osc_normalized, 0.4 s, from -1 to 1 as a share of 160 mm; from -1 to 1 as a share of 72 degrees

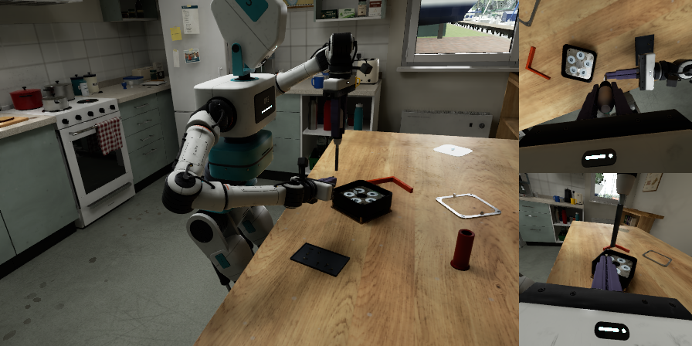R 401 -87 157, 25 94 -22, 97 -26 0, 2. L 414 -78 327, 0 0 -100, -26 -97 0, 29. Base. Camera 588 -1168 650, -35 85 -39, 93 36 -5

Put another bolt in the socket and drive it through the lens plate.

[0.000, 0.000, 0.000, 0.000, 0.000, 0.000, 1.00, -0.061, 0.010, -0.127, 0.000, 0.000, 0.000, 1.00, 0.000, 0.000, 0.000]
